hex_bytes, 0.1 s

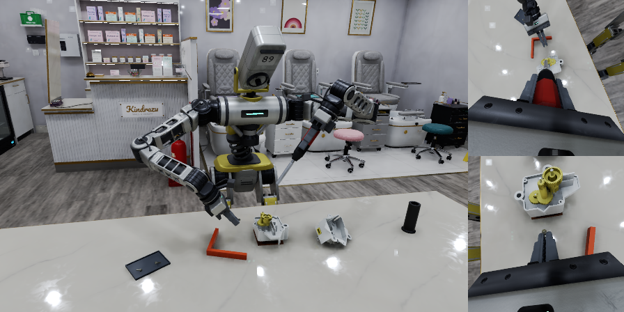R 12 569 907, 61 78 12, 20 0 -98, 3. L 233 302 940, -53 84 -11, 32 32 89, 34. Base. Camera 645, 1 34 94, 100 -1 0

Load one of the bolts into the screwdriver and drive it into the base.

800800800800800800FFF8857BF8B783B8258F2C8F800800800
